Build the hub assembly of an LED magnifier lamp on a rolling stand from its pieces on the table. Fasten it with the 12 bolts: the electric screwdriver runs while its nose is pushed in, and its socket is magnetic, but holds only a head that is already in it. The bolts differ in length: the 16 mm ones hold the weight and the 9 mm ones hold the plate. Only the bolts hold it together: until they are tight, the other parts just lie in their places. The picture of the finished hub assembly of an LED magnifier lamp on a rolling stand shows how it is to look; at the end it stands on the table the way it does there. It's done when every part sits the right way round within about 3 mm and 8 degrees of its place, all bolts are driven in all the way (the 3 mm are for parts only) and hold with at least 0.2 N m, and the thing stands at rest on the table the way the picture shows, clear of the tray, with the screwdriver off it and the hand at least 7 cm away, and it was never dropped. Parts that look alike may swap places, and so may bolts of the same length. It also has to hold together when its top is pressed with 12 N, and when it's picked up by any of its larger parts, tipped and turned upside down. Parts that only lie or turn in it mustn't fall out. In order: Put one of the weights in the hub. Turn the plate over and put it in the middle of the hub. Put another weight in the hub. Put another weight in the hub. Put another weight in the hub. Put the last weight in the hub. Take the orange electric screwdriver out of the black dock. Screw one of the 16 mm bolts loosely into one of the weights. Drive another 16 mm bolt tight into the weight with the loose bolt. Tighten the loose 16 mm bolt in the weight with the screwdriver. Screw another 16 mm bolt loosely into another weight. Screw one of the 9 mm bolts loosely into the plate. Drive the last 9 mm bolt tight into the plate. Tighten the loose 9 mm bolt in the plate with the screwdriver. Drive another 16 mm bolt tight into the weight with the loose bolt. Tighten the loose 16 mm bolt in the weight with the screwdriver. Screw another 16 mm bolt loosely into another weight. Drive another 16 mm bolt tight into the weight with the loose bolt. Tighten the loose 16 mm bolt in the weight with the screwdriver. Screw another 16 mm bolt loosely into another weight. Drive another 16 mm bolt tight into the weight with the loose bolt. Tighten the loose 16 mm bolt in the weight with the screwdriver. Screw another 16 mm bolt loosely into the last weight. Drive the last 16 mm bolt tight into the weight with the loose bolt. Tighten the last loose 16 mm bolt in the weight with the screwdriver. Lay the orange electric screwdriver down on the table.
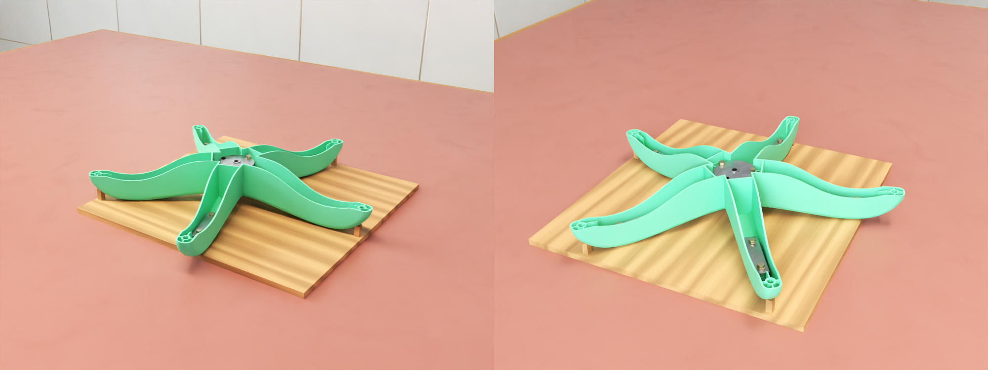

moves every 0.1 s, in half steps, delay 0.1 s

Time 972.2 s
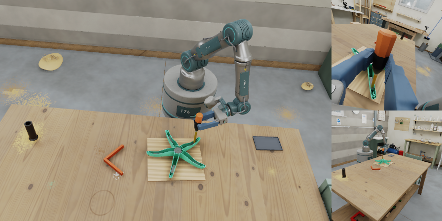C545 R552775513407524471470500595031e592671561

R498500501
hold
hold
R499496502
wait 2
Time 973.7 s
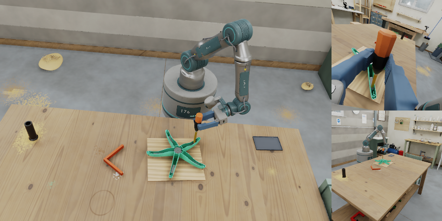C545 R552775513407524471470501595031e592671561

hold
R497498503
R495498503
R495498503
R497498503
hold
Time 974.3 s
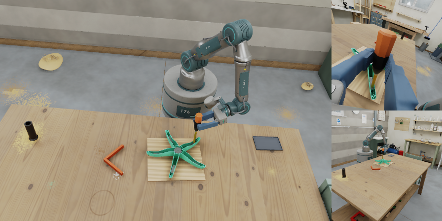C545 R552775513407524471470501595031e592671561

R499498502
hold
R499500502
hold
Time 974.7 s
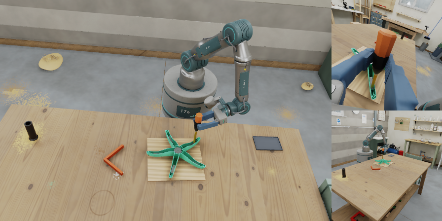C545 R552775513407524471470501595031e592671561

hold
hold
hold
hold
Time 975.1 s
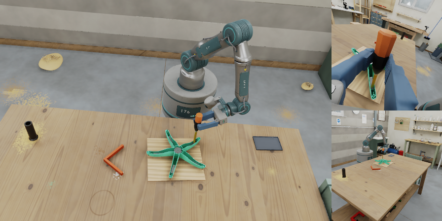C545 R552775513407524471470501595031e592671561

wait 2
R498500501
hold
R498502501
R498504501
hold
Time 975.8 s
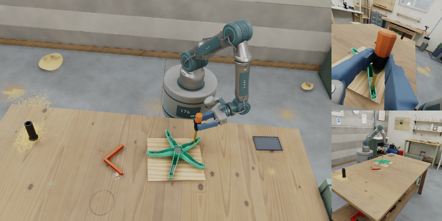C545 R552775513407524471470501595031e592671561

hold
hold
hold
R499502502
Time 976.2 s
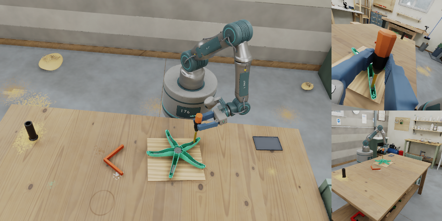C545 R552775513407524471470501595031e592672561

hold
hold
R498502501
hold
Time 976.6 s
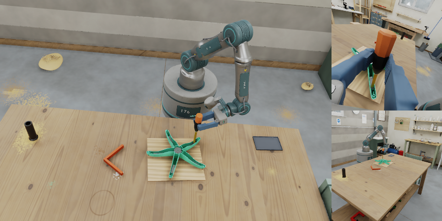C545 R552776513407524471470501595031e592672561

hold
R498502501
hold
hold
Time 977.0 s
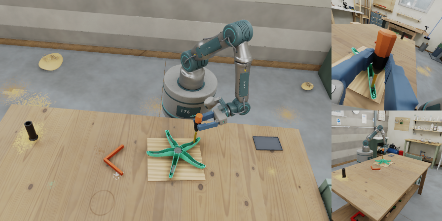C545 R552776513407524471470501595031e592672561

R498502501
hold
hold
R498502501
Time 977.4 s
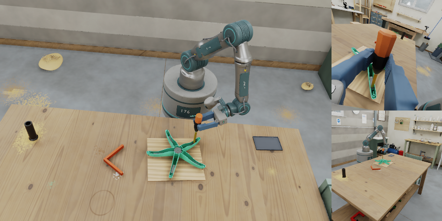C545 R552776513407524471470501595031e592672560

hold
hold
R498502501
hold
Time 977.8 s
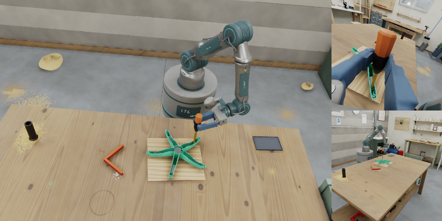C545 R552776513407524471470501595031e592672560

hold
hold
hold
R499502502
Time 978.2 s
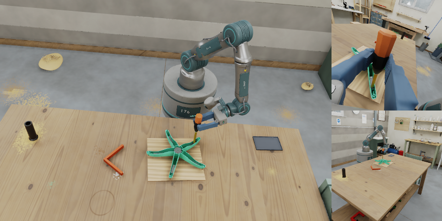C545 R552776513407524471470501595031e592672560

hold
hold
hold
hold
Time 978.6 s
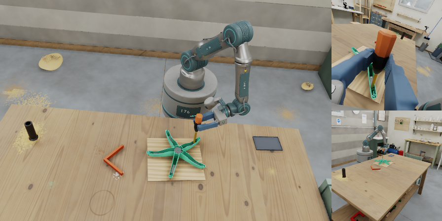C545 R552776513407524471470501595031e593672560

R499502502
hold
hold
R498502501
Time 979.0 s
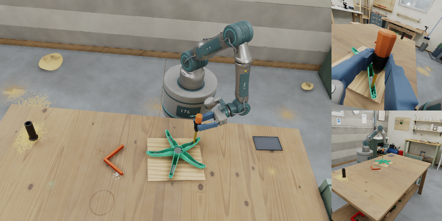C545 R552776513407524471470501595031e593673560

hold
R498502501
hold
hold
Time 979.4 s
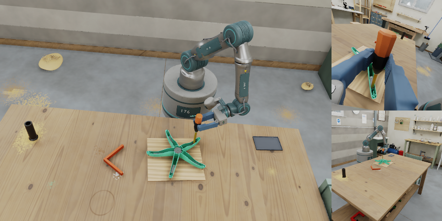C545 R552776513407524471470501595031e593673560

R498502501
hold
hold
hold
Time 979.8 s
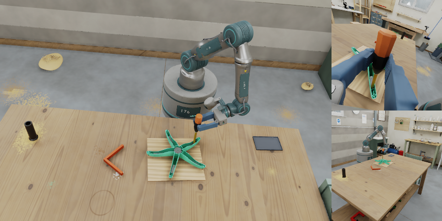C545 R552777513407524471470501595031e593673560

R498502501
hold
R497502503
hold
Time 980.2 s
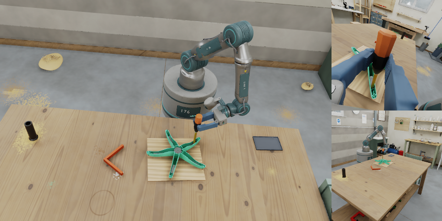C545 R552777513407524471470501595031e593673560

hold
R498502501
hold
hold
